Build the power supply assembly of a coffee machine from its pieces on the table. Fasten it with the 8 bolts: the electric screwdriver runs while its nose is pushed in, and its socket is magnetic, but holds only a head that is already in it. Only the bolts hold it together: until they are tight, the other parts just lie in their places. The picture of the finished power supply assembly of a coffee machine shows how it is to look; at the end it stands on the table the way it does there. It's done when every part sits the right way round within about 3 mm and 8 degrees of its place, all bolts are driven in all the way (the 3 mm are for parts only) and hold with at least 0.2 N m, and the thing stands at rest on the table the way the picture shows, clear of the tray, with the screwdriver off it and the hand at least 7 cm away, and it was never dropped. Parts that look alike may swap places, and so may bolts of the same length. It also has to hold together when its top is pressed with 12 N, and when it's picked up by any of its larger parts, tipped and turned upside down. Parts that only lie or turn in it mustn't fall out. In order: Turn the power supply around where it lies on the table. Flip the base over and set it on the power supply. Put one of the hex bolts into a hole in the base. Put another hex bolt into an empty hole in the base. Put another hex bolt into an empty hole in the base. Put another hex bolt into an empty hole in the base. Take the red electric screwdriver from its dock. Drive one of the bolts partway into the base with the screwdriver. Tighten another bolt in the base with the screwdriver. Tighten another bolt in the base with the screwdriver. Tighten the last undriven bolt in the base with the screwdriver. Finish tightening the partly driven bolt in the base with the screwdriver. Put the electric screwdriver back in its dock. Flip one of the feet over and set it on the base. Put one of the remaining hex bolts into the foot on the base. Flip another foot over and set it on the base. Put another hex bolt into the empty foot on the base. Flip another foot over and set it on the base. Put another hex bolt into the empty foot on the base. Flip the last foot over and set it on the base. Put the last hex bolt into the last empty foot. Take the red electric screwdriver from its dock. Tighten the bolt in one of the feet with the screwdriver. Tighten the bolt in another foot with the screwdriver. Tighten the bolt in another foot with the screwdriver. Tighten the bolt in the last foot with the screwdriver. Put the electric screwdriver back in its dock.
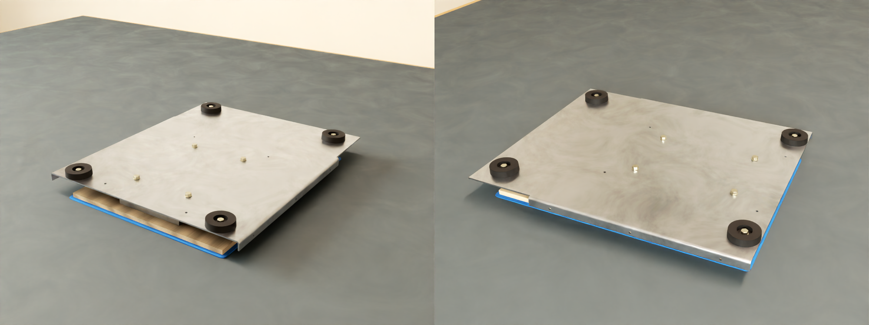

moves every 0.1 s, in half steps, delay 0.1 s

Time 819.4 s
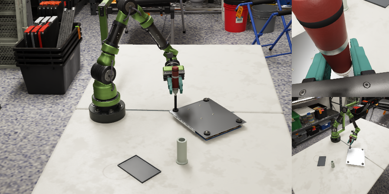C528 R524720672505544410400500494034e474633714

R500506500
hold
hold
R498504501
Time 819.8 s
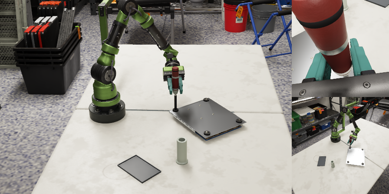C528 R524720672505544410400500494034e474634714

hold
R500506500
hold
hold
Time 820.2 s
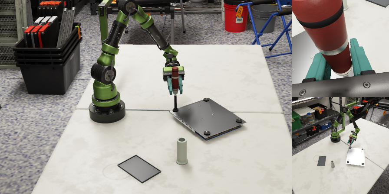C528 R524721672506544410400500494034e474634714

hold
R500506500
R498506501
hold
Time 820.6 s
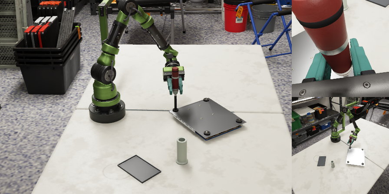C528 R524721672505544410400500494034e474634714

R500504500
hold
hold
hold
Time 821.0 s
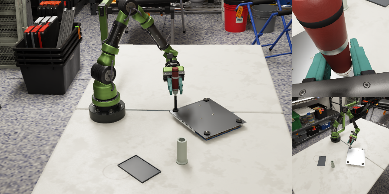C528 R524721672506544410400500494034e474634714

hold
hold
hold
hold
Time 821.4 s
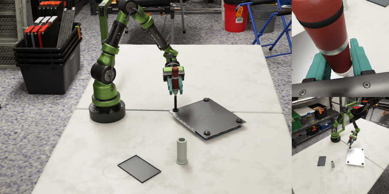C528 R524721672506544410400500494034e474634714

R500506500
hold
hold
hold
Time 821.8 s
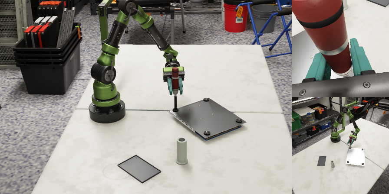C528 R524721672505544410400500494034e474634714

R500506500
hold
hold
hold
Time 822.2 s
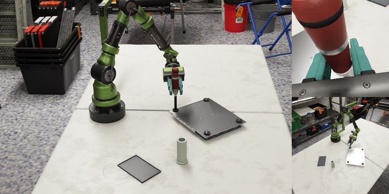C528 R524721672506544410400500493034e475634715

hold
hold
hold
hold
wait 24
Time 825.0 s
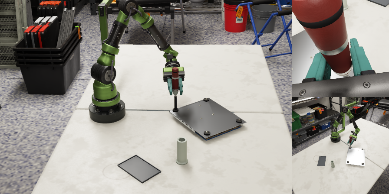C528 R524721672505544410400500494034e475634715

hold
hold
hold
hold
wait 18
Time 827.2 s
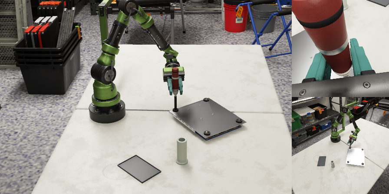C528 R524721672505544410400500494034e475634715

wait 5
R500500500
R500494500
R500484500
R502476499
R510472506500498500500
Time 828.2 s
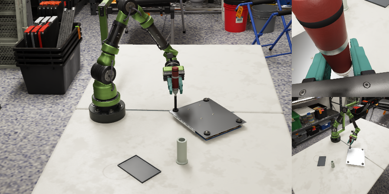C528 R524720672506544410400500494034e474633714

R520476513500496500500
R539484527500492500500
R559494540500490500500
R576498549500488500500
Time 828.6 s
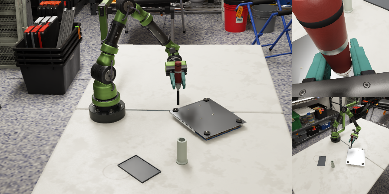C528 R529715675509544411400500490034e472633713

R583496554500484500500
R585496553500484500500
R583498552499484498500
R569498545499486498500
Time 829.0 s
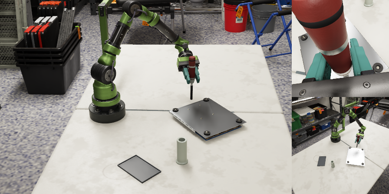C528 R547714686518544412402499480034e480639720

R551498536500488500500
R531504521
R513512509502496499500
R504512501
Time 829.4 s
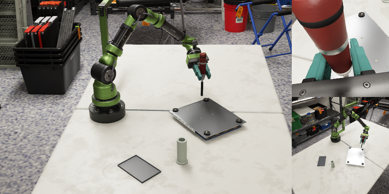C528 R558715694524544413404500473034e484644724

R502508499
R502504499
hold
hold
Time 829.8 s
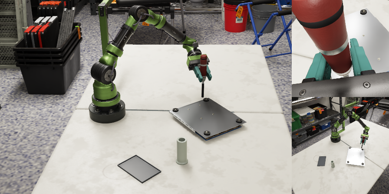C528 R559717694525544414404500472034e485645724

hold
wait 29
R504498499
R506498500
R509500502
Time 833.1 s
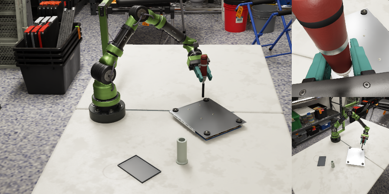C528 R560717694526544414404500472034e485645724

R513502501
R516504498
R514504498
R508504500
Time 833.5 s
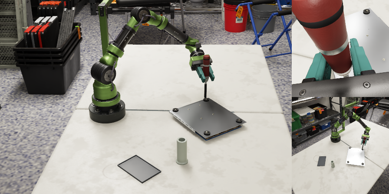C528 R562717693525544414404500472034e487647724

R505504503
R502504501
hold
R500502500
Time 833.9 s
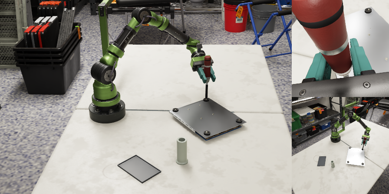C528 R563718694526544414404500472034e488648724

R500502500
R500502500
R499502502
hold
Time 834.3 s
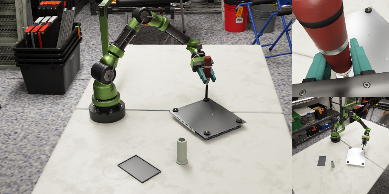C528 R563719694526544414404500472034e489648725

R499502502
R498500499
R499498498
R504498499
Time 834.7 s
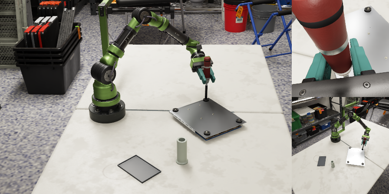C528 R563719694526544414404500472034e488648725

R504500501
R502500501
R499500502
R497500503
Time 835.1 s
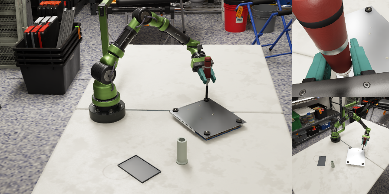C528 R564719694525544414404500472034e489649725

R496500501
R496500499
R499500498
R502500499
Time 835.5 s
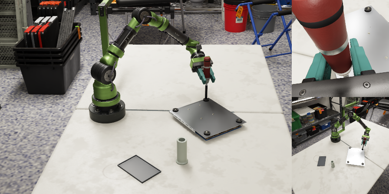C528 R563720694526544414404500471034e488648725

R502502499
R502502499
R501504498
hold
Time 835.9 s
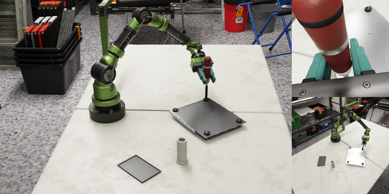C528 R563720694525545414404500471034e489649725

R499506498
hold
R500506500
hold
hold
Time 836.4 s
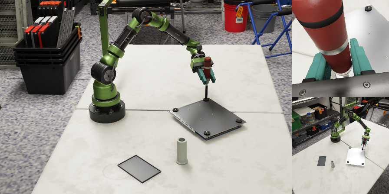C528 R563720694525545414404500472034e489649725

hold
R498504501
hold
hold
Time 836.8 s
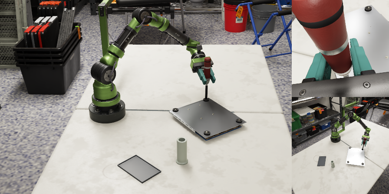C528 R563720694525544414404500471034e489649725

R500500500
R500498500
R500498500
hold
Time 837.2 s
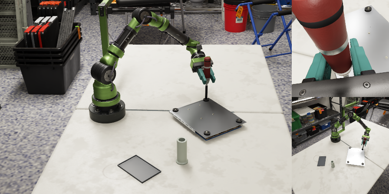C528 R563720694525544414404500472034e489649725

hold
hold
hold
hold
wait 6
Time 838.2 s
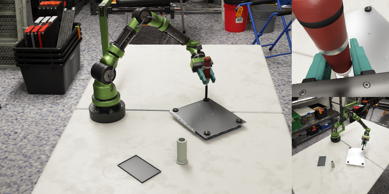C528 R563720694525544414404500472034e489649725

hold
hold
hold
hold
